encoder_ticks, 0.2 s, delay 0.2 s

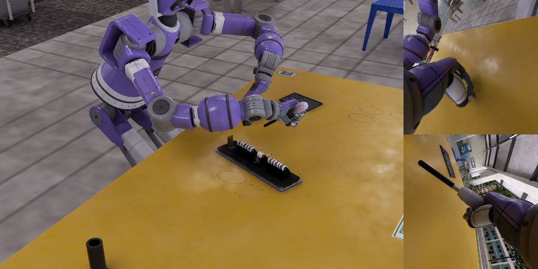R joints 92 31 -54 75 -78 40 91, 694 -37 79, 64 32 -70, -8 93 35, 0, tips 35 65 102, 20 41 65, 5 40 64, -10 38 58. L joints 110 50 -91 112 99 -47 -63, 463 59 8, 28 -11 -95, 34 94 0, 0, tips 19 -41 106, 19 -54 107, 6 -45 63, -10 -43 56. Torso joints 293. Base. Camera 1275 -1522 905, -49 73 -48, 84 54 -3
3094,2399,1439,2898,1160,2498,3088,0,35,65,102,20,41,65,5,40,64,-10,38,58,3304,2619,1011,3327,3172,1516,1336,0,19,-41,106,19,-54,107,6,-45,63,-10,-43,56,293,0,0,2048

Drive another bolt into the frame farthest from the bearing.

3090,2330,1378,2869,1157,2510,3233,0,34,65,101,21,48,58,5,47,58,-10,42,55,3303,2620,1011,3328,3171,1516,1336,0,18,-43,104,20,-50,105,6,-44,63,-10,-42,56,293,0,0,2048
